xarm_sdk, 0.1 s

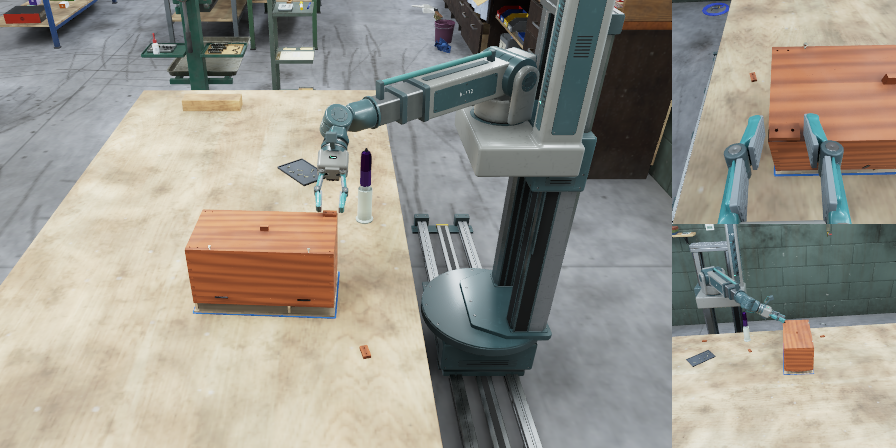R 538 485 194, 6 87 -49, 100 -5 3, 38. Base. Camera 527 1648 899, 0 -84 -55, -100 0 0
arm.set_servo_cartesian([538.4, 484.5, 193.6, 176.9, -60.9, 89.8])
arm.set_gripper_position(337)
base.move(0.0, 0.0, 0.0)

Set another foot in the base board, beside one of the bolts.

arm.set_servo_cartesian([534.0, 503.5, 210.4, 176.2, -58.0, 92.9])
arm.set_gripper_position(364)
base.move(0.0, -0.1, 0.0)
